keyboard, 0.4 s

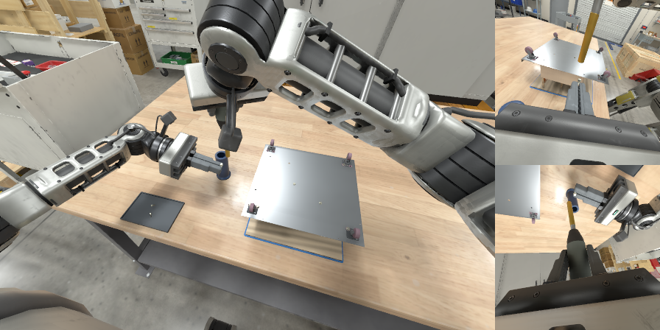R -45 197 341, -19 74 64, -96 0 -28, 34. L -74 360 340, 94 27 -19, -19 -3 -98, 2. Base. Head 16 46. Camera 509, 0 72 70, 100 0 0

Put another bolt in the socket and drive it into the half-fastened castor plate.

R> a10 f6 s1 x34 L> d4 r3 i1 e2 l2 x2
